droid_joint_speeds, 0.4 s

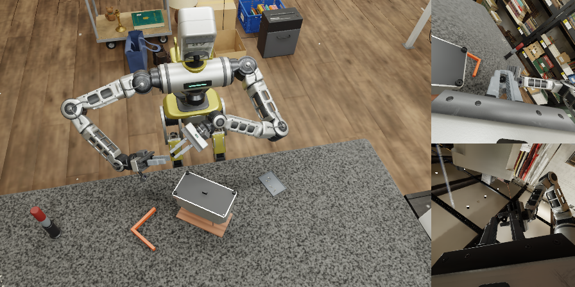R joints 32 79 -70 115 33 56 -5, 369 -182 242, 36 86 37, -70 50 -50, 26. L joints 60 19 -65 124 -138 54 61, 375 -139 282, 35 -86 -36, -72 -50 49, 15. Torso joints 379. Base. Camera 1125 -171 1316, -59 15 -79, 21 98 3

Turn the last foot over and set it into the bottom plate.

[0.02, 0.20, 0.02, -0.38, -0.39, 0.32, 0.10, 0.76, 0.47, 0.25, 0.04, -0.47, 1.03, 0.08, -0.87, 0.90, 0.000, 0.000, 0.000, 0.000]
